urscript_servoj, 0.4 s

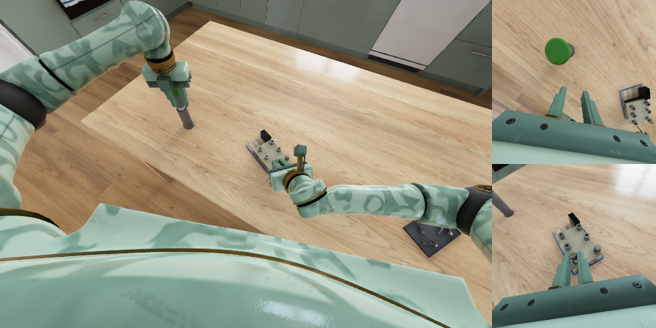R joints 57 33 -101 123 19 -85 106, 405 -40 92, 69 32 -65, 44 -90 4, 13. L joints 70 49 -63 93 113 -119 90, 510 301 191, 0 0 -100, 19 -98 0, 29. Torso joints 345. Base. Camera 126 12 601, 45 9 -89, 19 -98 0
servoj([0.9967, 0.5796, -1.7707, 2.1436, 0.3292, -1.4839, 1.8433]) # right
rq_move(224) # right
servoj([1.2198, 0.8542, -1.1056, 1.6198, 1.9775, -2.0696, 1.5694]) # left
rq_move(189) # left
set_torso([0.345])
set_base([0.000, 0.000, 0.0000])

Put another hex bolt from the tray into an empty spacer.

servoj([0.9904, 0.5728, -1.7737, 2.1228, 0.3147, -1.4679, 1.8422]) # right
rq_move(246) # right
